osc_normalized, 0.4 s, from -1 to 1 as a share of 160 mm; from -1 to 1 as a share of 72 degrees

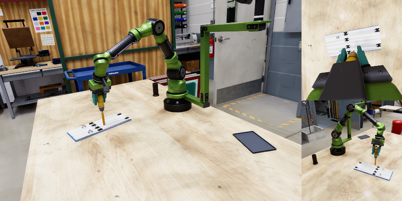R 464 19 152, 10 -41 -91, -97 -25 0, 34. Camera 621 1013 473, -38 -86 -33, -90 43 -8

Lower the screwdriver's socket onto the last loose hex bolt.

[0.138, 0.066, 0.014, -0.003, 0.005, 0.000, 0.48]
